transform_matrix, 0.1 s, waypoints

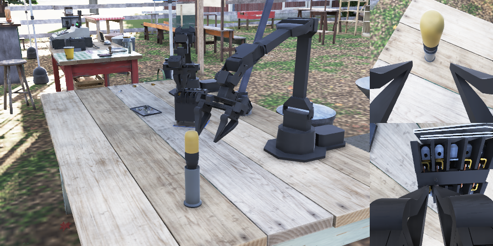R 300 24 155, 4 7 -100, -78 63 1, 7. L 477 628 174, 50 18 -85, 35 -94 1, 62. Camera 897 1484 525, -36 -88 -31, -92 39 -2
right matrix: -0.628 -0.777 0.039 0.300 -0.774 0.629 0.069 0.024 -0.078 0.013 -0.997 0.155; gripper: 0.007
left matrix: 0.795 0.347 0.498 0.477 0.298 -0.938 0.178 0.628 0.529 0.007 -0.849 0.174; gripper: 0.062

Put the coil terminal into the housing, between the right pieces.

right matrix: -0.630 -0.776 0.034 0.301 -0.774 0.630 0.062 0.023 -0.070 0.012 -0.998 0.166
left matrix: 0.796 0.347 0.497 0.476 0.300 -0.938 0.174 0.628 0.526 0.011 -0.850 0.175
